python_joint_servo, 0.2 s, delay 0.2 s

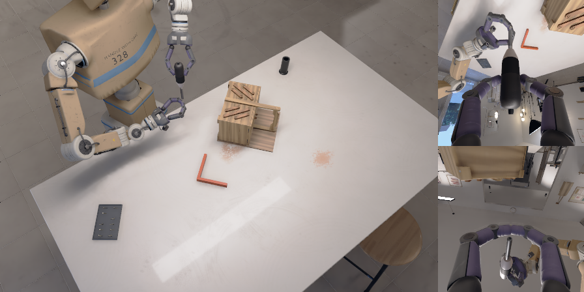R joints 46 38 -108 105 45 15 -47, 363 -15 968, 44 87 21, -89 46 -5, 0, tips 0 -6 129, 0 5 130. L joints 127 19 -90 115 -56 10 50, 359 -16 1144, 28 -53 -80, 88 48 -1, 28, tips 0 22 145, 0 -23 146. Torso joints 500. Base. Camera 996 -780 2135, -28 47 -84, 85 52 0
right.servo_j([0.794, 0.666, -1.890, 1.828, 0.784, 0.256, -0.821])
right.gripper.move(0.000)
right.move_thumb(0.000, -0.006, 0.129)
right.move_index(0.000, 0.005, 0.130)
left.servo_j([2.225, 0.327, -1.573, 2.015, -0.970, 0.181, 0.865])
left.gripper.move(0.028)
left.move_thumb(0.000, 0.022, 0.145)
left.move_index(0.000, -0.023, 0.146)
torso.move(0.500)
base.move(0.000, 0.000, 0.000)

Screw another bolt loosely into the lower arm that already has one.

right.servo_j([0.794, 0.666, -1.890, 1.829, 0.784, 0.256, -0.821])
right.move_thumb(0.000, -0.004, 0.127)
right.move_index(0.000, 0.002, 0.128)
left.servo_j([2.262, 0.273, -1.564, 2.038, -1.030, 0.135, 1.053])
left.gripper.move(0.013)
left.move_thumb(0.000, -0.006, 0.133)
left.move_index(0.000, 0.018, 0.123)
